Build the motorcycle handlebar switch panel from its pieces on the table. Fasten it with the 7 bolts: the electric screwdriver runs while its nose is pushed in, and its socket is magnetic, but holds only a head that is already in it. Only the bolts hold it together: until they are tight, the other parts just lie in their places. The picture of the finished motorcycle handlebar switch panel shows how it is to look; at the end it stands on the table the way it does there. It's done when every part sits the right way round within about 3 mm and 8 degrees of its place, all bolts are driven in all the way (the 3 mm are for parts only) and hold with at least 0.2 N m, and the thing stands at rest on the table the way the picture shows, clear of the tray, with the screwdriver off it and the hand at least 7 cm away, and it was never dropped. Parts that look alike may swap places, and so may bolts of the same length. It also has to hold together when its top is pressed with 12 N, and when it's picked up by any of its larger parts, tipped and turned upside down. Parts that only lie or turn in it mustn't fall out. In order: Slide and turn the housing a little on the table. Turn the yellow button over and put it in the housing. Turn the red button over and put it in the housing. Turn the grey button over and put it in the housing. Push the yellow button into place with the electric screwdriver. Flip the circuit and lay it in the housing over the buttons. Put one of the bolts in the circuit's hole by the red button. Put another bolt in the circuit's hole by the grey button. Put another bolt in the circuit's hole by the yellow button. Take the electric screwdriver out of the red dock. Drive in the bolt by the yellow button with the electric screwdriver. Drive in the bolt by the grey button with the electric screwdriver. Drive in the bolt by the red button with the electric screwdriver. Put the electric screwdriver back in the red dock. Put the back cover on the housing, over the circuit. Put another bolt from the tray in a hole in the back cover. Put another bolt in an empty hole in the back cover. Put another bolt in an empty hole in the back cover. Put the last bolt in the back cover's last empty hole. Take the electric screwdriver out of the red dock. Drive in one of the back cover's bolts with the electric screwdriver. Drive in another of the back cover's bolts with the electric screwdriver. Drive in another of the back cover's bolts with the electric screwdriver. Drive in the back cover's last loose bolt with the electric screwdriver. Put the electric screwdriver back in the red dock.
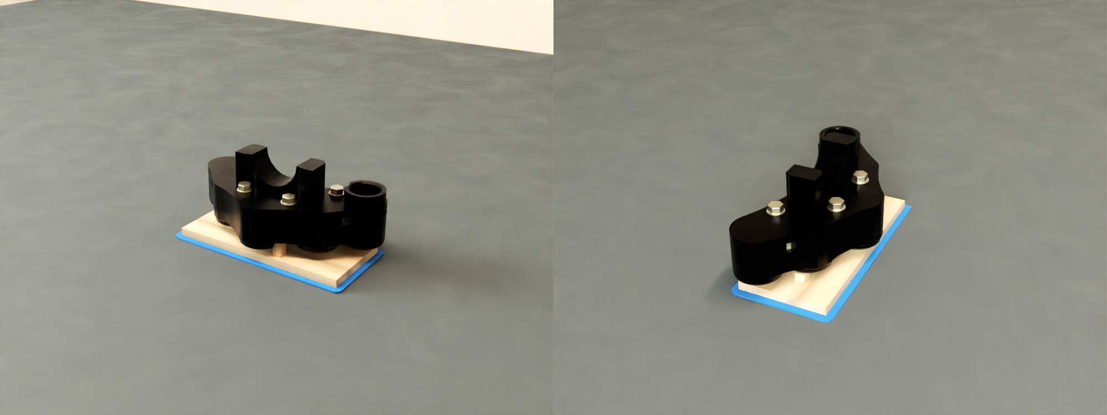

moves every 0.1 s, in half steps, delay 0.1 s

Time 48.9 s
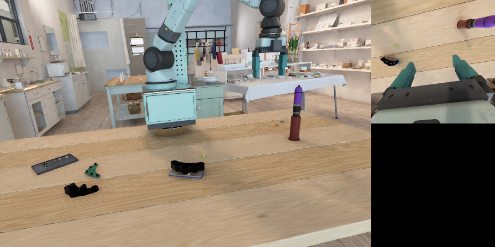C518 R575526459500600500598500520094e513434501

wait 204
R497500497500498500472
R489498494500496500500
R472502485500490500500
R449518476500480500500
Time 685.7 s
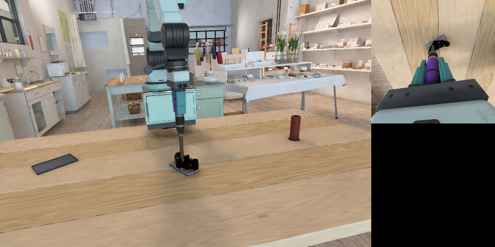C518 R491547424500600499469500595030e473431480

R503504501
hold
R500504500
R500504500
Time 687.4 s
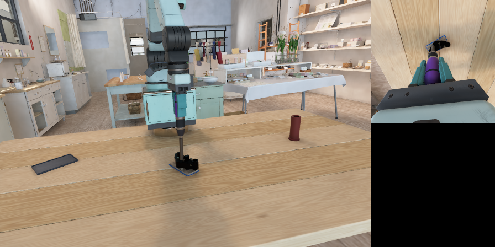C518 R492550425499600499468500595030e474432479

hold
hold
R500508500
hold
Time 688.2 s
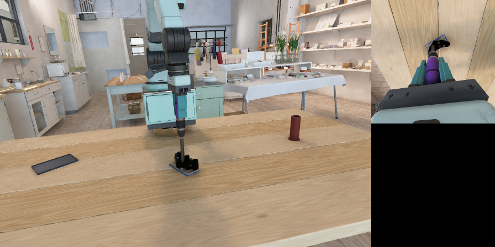C518 R492550425500600500468500595030e474432478

R503508501
hold
hold
R500508500
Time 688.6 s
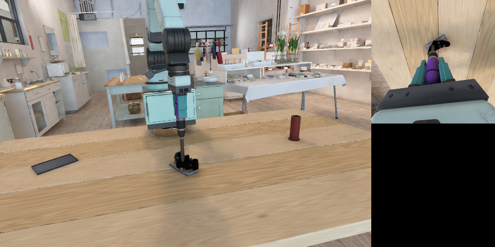C518 R492551425499600500468500595030e474433478

hold
hold
hold
R501508502
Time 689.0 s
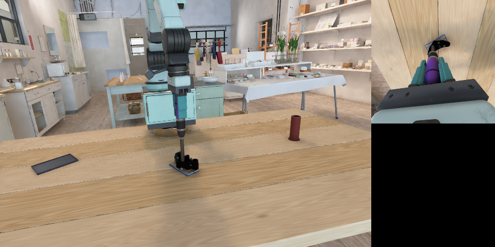C518 R492551425500600500468500595030e474433478

hold
R500508500
R500508500
hold
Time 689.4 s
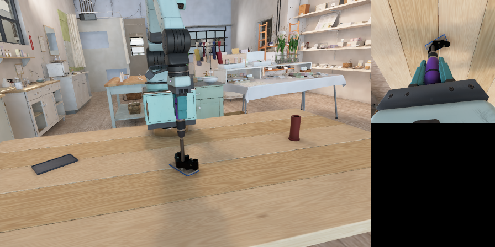C518 R492551425500600500468500595030e474433478

R501508502
hold
hold
hold
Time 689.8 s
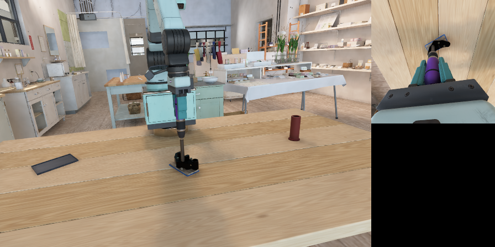C518 R492551425500600500468500595030e474433478

hold
hold
hold
hold
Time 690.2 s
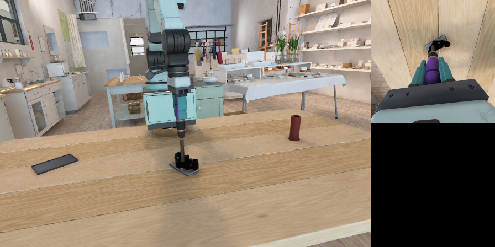C518 R492551425500600500468500595030e474433478

hold
hold
hold
hold
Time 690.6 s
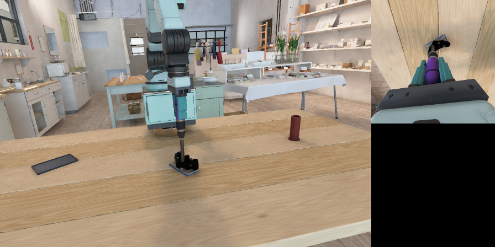C518 R492551425500600500468500595030e474433478

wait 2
R500504500500498500500
R500500500500494500500
R500498500500494500500
R500498500
R500496500
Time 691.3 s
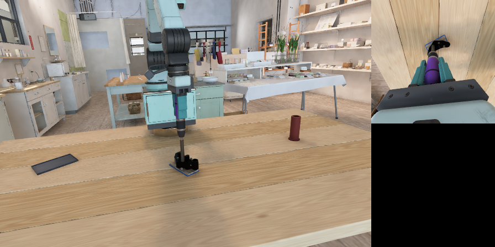C518 R492551425500600500465500594030e474433478

R499494503
R499490503
R498488501
R500490500
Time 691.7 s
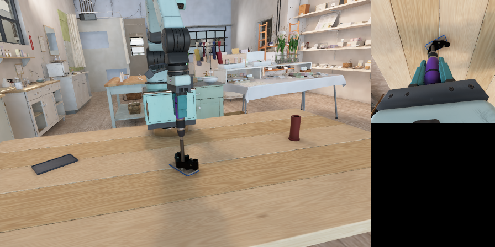C518 R492550425500600499465501594030e473432479

hold
hold
hold
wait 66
R499490498
